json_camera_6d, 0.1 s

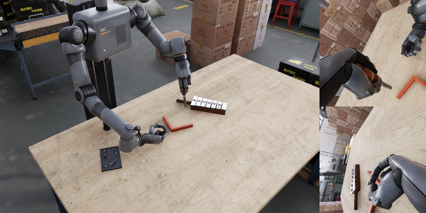R 12 101 1388, 37 -62 69, 84 55 4, 0, tips 18 39 107, 24 53 108, 6 45 63, -14 43 56. L 118 -93 1367, 16 80 58, -12 -57 82, 21, tips 17 -28 123, 25 -66 124, 6 -67 124, -14 -43 56. Base. Camera 991, -1 -81 -59
{"right": {"position": [0.012, 0.101, 1.388], "rotation": [0.402, -0.566, -0.720, 0.836, 0.548, 0.037], "gripper": 0.000, "thumb": [0.018, 0.039, 0.107], "index": [0.024, 0.053, 0.108], "middle": [0.006, 0.045, 0.063], "ring": [-0.014, 0.043, 0.056]}, "left": {"position": [0.118, -0.093, 1.367], "rotation": [-0.981, 0.196, -0.006, -0.118, -0.565, 0.817], "gripper": 0.021, "thumb": [0.017, -0.028, 0.123], "index": [0.025, -0.066, 0.124], "middle": [0.006, -0.067, 0.124], "ring": [-0.014, -0.043, 0.056]}, "base": [0.000, 0.000, 0.000]}

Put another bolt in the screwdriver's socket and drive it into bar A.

{"right": {"position": [0.018, 0.091, 1.396], "rotation": [0.401, -0.560, -0.725, 0.832, 0.554, 0.032], "gripper": 0.000, "thumb": [0.019, 0.043, 0.105], "index": [0.024, 0.049, 0.106], "middle": [0.006, 0.045, 0.063], "ring": [-0.013, 0.042, 0.057]}, "left": {"position": [0.079, -0.080, 1.339], "rotation": [-0.987, 0.153, -0.046, -0.128, -0.582, 0.803], "gripper": 0.007, "thumb": [0.021, -0.058, 0.111], "index": [0.025, -0.053, 0.121], "middle": [0.005, -0.051, 0.116], "ring": [-0.013, -0.043, 0.057]}, "base": [0.000, 0.000, 0.000]}
